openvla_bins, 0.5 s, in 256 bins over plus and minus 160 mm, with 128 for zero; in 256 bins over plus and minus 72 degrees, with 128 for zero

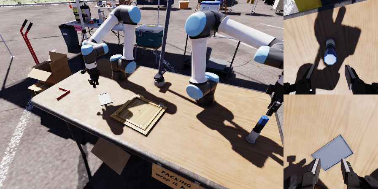R -359 -83 1162, 2 80 60, 20 -59 78, 41. L 643 72 741, 3 80 60, -64 47 -61, 55. Camera 773, -3 -80 -60

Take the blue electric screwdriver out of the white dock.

128 128 128 128 128 128 121 128 131 129 128 128 128 164
